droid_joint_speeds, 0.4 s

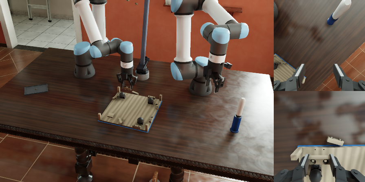R joints 45 3 132 135 90 50, 247 -41 71, 0 0 -100, 9 100 0, 46. L joints -26 -13 109 96 90 -76, 469 469 296, -1 0 -100, 77 64 -1, 63. Camera 1724 401 1075, -80 -20 -56, -25 97 1

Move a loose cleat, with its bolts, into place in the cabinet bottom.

[0.00, 0.07, 0.05, 0.12, -0.01, -0.01, 0.60, 0.00, 0.00, 0.00, 0.00, 0.00, 0.00, 0.27]
